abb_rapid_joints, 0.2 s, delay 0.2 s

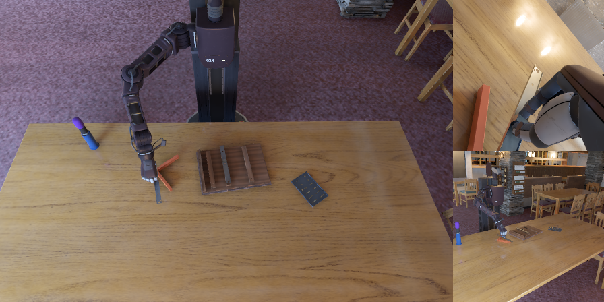R joints 87 43 -111 62 89 -33 15, 651 -281 72, 0 -1 -100, 99 16 0, 0, tips 13 28 104, 14 46 106, 6 37 60, -9 34 53, -18 33 49. Torso joints 610. Base. Camera 1203 -17 1180, -52 4 -85, 5 100 2
MoveAbsJ [87.4,43.2,-110.9,62.0,89.2,-32.9,15.3], vmax, fine, tool0;
g_MoveTo 0.3;
Set_thumb [13.1,28.3,104.5];
Set_index [14.0,45.7,105.6];
Set_middle [5.7,36.8,60.5];
Set_ring [-8.8,33.6,53.4];
Set_little [-17.9,33.2,48.7];
Set_torso [610.0];
Set_base [0.0,0.0,0.0];

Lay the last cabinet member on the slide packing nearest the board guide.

MoveAbsJ [87.3,43.3,-110.9,61.9,89.3,-32.8,15.0], vmax, fine, tool0;
g_MoveTo 0.0;
Set_thumb [12.8,31.3,103.9];
Set_index [14.4,43.0,105.3];
Set_middle [5.6,36.7,60.4];
Set_ring [-8.9,33.7,53.1];
Set_little [-17.7,33.2,48.7];
Set_base [-4.8,46.7,0.0];
